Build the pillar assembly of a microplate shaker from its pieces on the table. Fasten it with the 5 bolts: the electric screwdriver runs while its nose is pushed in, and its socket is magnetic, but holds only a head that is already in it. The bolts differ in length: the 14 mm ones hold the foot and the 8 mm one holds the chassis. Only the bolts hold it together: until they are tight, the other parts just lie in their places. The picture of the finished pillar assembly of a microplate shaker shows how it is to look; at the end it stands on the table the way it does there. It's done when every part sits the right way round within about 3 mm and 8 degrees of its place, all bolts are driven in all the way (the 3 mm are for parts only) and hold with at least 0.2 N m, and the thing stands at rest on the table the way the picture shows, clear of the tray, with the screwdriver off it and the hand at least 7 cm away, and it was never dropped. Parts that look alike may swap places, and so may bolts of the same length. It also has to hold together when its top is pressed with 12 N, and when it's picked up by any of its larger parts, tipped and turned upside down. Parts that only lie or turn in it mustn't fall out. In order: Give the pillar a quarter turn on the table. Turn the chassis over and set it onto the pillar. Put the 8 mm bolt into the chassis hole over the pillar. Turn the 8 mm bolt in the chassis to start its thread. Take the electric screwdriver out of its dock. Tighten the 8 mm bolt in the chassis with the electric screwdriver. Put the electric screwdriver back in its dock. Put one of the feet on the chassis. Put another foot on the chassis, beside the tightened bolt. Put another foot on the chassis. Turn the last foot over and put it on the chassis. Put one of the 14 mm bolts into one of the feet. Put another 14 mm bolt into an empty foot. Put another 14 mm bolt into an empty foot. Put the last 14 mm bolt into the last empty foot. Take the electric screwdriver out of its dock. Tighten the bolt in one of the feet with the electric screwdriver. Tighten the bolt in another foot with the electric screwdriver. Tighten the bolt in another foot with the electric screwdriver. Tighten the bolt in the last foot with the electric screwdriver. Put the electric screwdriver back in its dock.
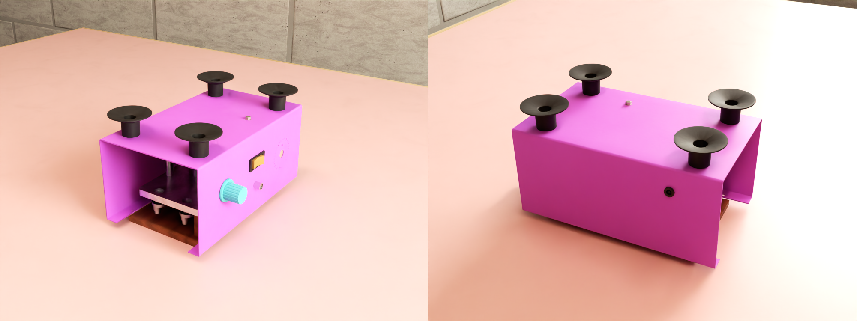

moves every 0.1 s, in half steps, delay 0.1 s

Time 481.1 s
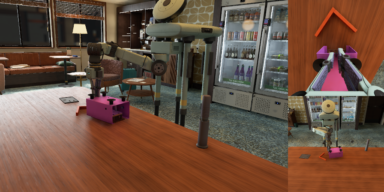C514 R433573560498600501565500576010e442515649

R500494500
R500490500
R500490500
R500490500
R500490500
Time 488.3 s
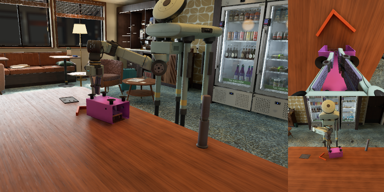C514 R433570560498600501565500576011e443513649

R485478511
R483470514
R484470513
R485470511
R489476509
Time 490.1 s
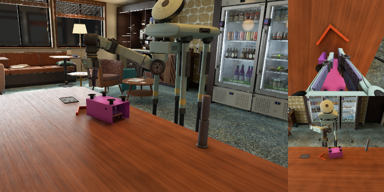C514 R426561573498600501565500576011e442510660

B482461500
B481459500
B481457500
B481458500
B482460500
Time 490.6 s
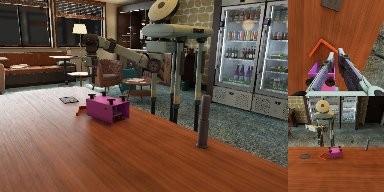C514 R421561596498600501565500576011e437510681

B482461500
B484465500
B486470500
B488475500
B491481500
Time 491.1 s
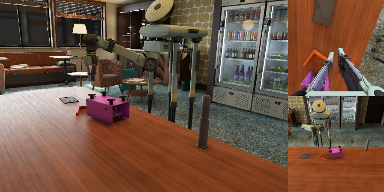C514 R416561615498600501565500576011e432510702

B494487500
hold
hold
hold
hold
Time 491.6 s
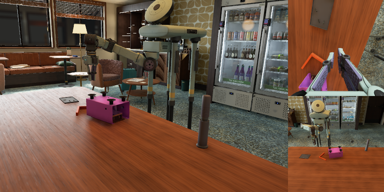C514 R415561620498600501565500576011e430510708

hold
hold
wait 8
R500500500500498500503
R497500497503494503500
R495500493505486507497
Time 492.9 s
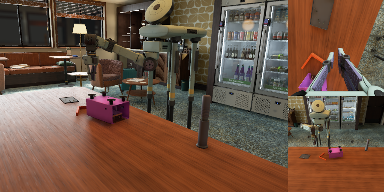C514 R415561620498600501564500577013e430510708

R493500486506474511500
R493502483507466514500
R494504479508458518500
R497506476510452522500
R499508473509450523500
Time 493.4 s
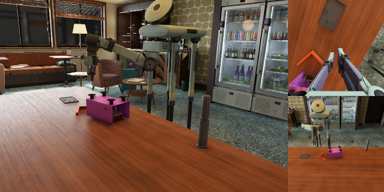C514 R413561617488599506544500590009e431508703

R498508475506450524500e495512490
R500508476502450525500e489526498
R501508474500450524500
R502508473498450524500
R502508473498450524500e497510519
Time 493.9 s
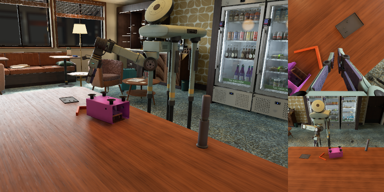C514 R413563610465594500500500600009e430511700

R502510473495450525500e488534524
R501510472493448523500e484546528
R502508470489448522500
R504508471487450521500
R505508473485450521500
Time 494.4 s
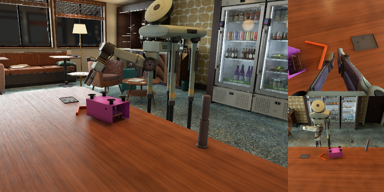C514 R414565602451584475455500589009e427518707

R505510470483448520500
R505512470483450517500
R505512470481448516500
R506510471478448513500
R508508472478450510500
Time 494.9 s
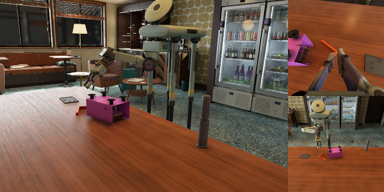C514 R415568595457570443420499560009e426528719

R506510471477450509500
R506512471476448506500
R508512472475448505500e503536527
R508510472475450502500e504534514
R505508473476452500500e500566500
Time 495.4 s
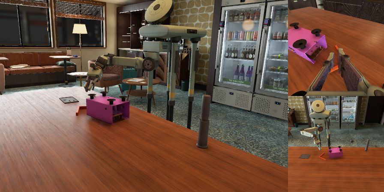C514 R417571587485553417402500518009e427541729

R504512474477454499500e503618481
R505512473476454498500
R508506472475452495500
R512508471475450495500
R512514471475448492500
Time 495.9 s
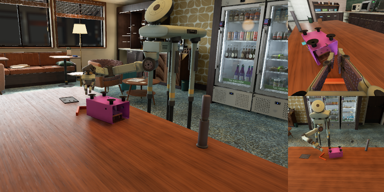C514 R419573580523534409403501476009e428568722

R513516469477448490500
R515514471478448489500
R516512469482454487500
R515514468485460487500
R513514469488468490500
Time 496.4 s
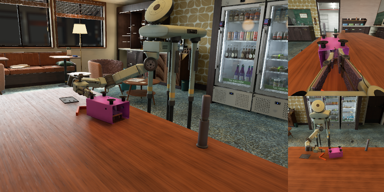C514 R422576573564513424424501436009e432580694

R512512476491478492500
R509506487495488496500
hold
R498500499
hold
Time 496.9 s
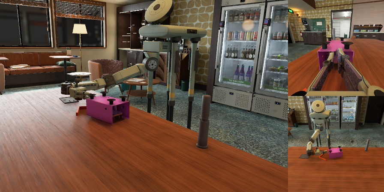C514 R425578568577503437437500423009e435576676

hold
hold
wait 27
R503500497
R508500494
R512500489
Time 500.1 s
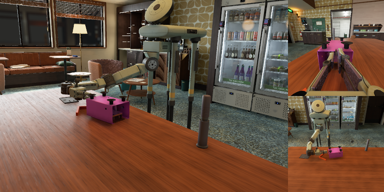C514 R425578567577504436436500423009e435576676

R512502489
R512502489
R511502491
R508500494
R505500497502500501500
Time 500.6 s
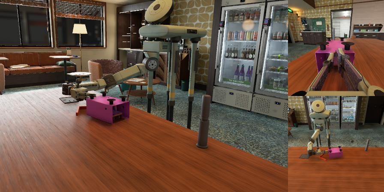C514 R428579565577504437437500423009e435577675

R503500497
hold
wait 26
R500500500500500500491
hold
hold
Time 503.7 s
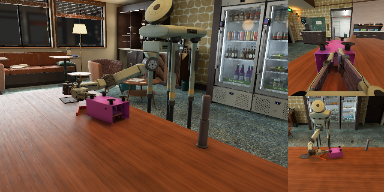C514 R429579564577504437437500423009e435577675

hold
hold
hold
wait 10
R500498500
R500494500
